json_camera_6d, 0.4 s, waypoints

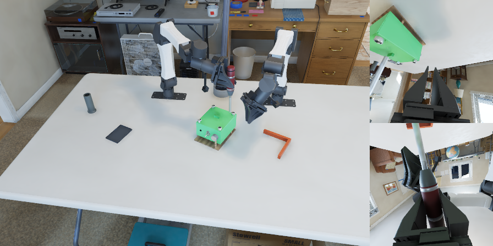R 203 -164 1277, 91 37 -19, 39 -58 71, 33. L 273 -11 1274, -57 75 34, 33 59 -74, 14. Camera 979, -5 -77 -64
{"right": {"position": [0.203, -0.164, 1.277], "rotation": [-0.157, 0.721, 0.675, 0.389, -0.583, 0.713], "gripper": 0.033}, "left": {"position": [0.273, -0.011, 1.274], "rotation": [0.752, 0.308, 0.583, 0.333, 0.585, -0.739], "gripper": 0.014}}

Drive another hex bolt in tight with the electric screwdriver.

{"right": {"position": [0.221, -0.173, 1.299], "rotation": [-0.169, 0.716, 0.677, 0.342, -0.602, 0.722], "gripper": 0.023}, "left": {"position": [0.273, -0.011, 1.274], "rotation": [0.755, 0.307, 0.579, 0.327, 0.589, -0.739], "gripper": 0.014}}
